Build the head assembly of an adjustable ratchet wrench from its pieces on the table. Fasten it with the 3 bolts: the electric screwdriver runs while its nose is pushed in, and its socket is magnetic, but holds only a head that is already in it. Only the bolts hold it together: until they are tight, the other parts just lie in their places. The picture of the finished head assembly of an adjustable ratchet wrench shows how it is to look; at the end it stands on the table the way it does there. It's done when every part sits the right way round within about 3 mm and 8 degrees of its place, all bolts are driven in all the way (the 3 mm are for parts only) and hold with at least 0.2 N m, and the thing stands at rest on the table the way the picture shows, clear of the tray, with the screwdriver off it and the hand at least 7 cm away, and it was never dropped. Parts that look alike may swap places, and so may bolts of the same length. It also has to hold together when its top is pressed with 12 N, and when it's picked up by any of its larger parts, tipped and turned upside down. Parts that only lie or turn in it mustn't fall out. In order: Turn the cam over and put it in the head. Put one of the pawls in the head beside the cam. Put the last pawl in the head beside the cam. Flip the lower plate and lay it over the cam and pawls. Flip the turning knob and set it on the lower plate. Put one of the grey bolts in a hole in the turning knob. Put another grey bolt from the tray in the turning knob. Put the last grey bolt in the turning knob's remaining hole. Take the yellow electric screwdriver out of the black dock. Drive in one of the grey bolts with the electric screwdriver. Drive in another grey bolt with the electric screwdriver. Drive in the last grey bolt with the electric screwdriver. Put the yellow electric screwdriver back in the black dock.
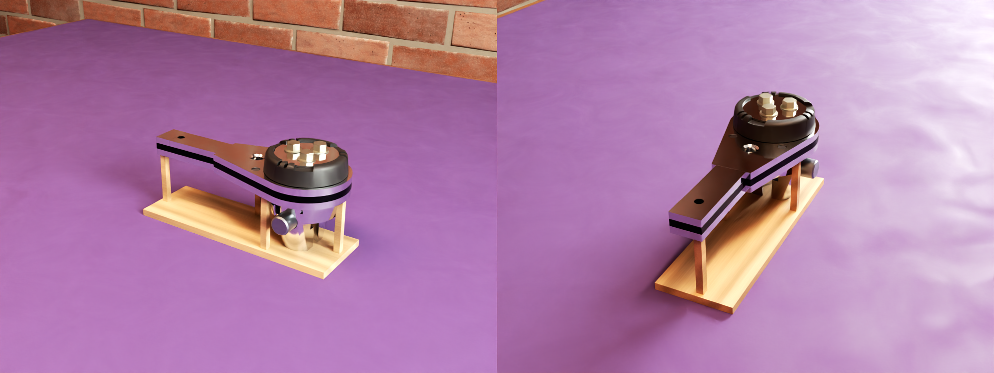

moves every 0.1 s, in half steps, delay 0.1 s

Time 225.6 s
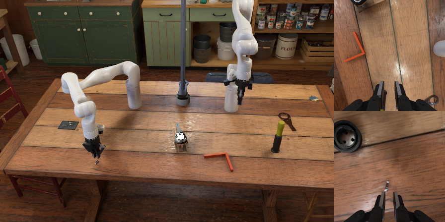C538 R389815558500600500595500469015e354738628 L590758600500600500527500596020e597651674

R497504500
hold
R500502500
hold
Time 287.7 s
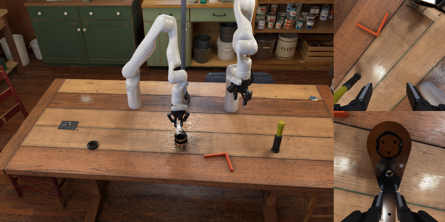C538 R506807610499600492401498489023e492673673 L590758600500600500444500583062e599652673

R500504497
R497504500
R499502501
R500502500
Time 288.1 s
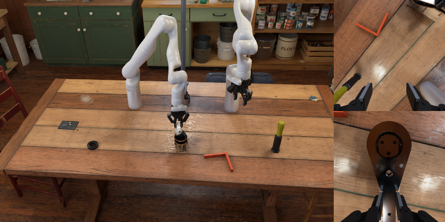C538 R506808610499600491401498489023e493673672 L590758600500600500444500583062e599652673

R501502501
hold
hold
R500502503
hold
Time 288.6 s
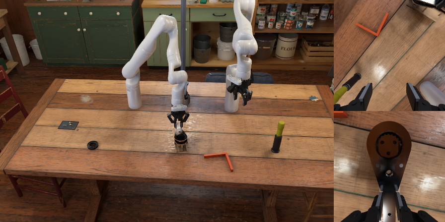C538 R506808610499600491401498490023e493673673 L590758600500600500444500583062e599652673

hold
R500502503
R500502503
hold
